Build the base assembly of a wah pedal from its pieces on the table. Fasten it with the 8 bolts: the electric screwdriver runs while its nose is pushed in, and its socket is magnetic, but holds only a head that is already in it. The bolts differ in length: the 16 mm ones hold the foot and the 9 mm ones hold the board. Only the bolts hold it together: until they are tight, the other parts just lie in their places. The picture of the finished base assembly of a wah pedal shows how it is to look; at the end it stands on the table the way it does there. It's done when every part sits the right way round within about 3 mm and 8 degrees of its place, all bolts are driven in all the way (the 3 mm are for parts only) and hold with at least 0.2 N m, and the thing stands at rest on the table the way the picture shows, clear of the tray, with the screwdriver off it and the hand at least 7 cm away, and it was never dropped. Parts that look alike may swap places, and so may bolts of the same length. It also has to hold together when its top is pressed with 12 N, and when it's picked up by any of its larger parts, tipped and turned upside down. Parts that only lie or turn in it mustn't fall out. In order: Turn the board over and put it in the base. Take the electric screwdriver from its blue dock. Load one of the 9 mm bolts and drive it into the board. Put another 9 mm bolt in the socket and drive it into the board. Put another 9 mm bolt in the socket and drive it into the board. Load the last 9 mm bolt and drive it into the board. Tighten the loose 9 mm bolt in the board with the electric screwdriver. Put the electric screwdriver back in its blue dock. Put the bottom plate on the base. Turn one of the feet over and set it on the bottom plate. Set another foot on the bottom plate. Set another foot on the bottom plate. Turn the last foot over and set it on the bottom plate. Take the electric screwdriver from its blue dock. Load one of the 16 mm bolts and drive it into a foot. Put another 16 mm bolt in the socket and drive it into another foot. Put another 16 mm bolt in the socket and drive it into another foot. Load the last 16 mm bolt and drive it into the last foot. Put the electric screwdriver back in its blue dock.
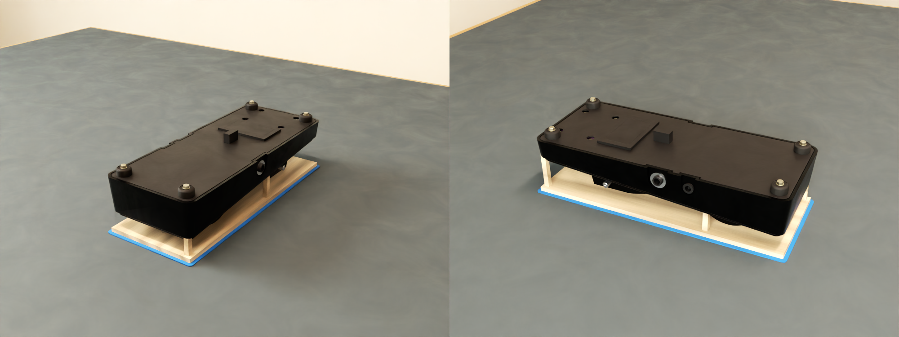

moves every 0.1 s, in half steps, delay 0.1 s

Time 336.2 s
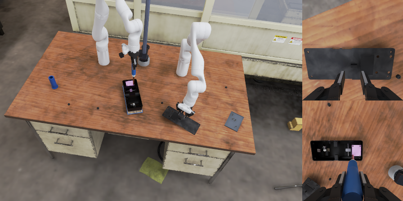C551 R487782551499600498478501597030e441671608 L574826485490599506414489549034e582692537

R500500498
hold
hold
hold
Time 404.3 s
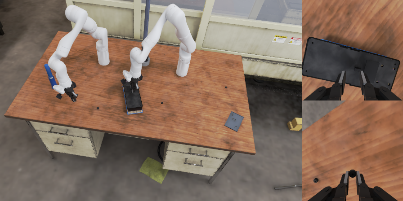C551 R390825507517598497417516554015e404692559 L487816527484599501445490583030e548684560

R605474489492486467500 L512490471516440525500
R607478488492486465500 L512492469520440526500
R607476488490486465500 L512492471522442526500
R605476489490488465500 L514494471524444526500
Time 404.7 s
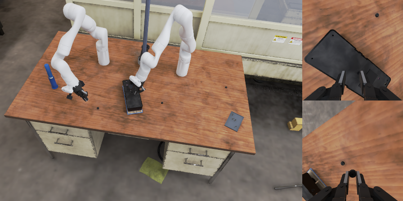C551 R409820505537593495418535545015e402691561 L489814522468595503421472555030e556683557

R605474491488488465500 L514494473528446526503
R605474489488488467500 L516494471530446524500
R607474490488490467500 L514492471532448524500
R607474488486490467500 L514492473536450523500
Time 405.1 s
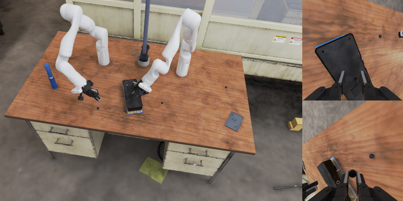C551 R431815503557582493425556534015e397692561 L492813516451587505414451513034e568684550

R607476488486490465500 L516494469538450523496
R605476489486490467500 L514492469540452523500
R603474489484492467500e480528476 L514494471542454523500
R603472489484492467500 L512492471544456523500
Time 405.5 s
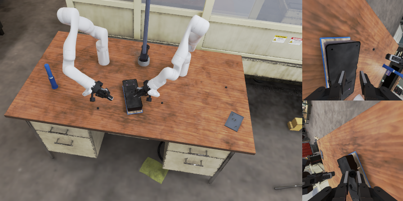C551 R456809500577563490439577521015e392697557 L496811509434575507429441463029e582690540

R601472489484494467500 L512492471546458523500
R597472489484494469500 L512490471549460522500
R585476490486496471500 L516492471551462522500
R573480491488496475500 L516494471551466522500
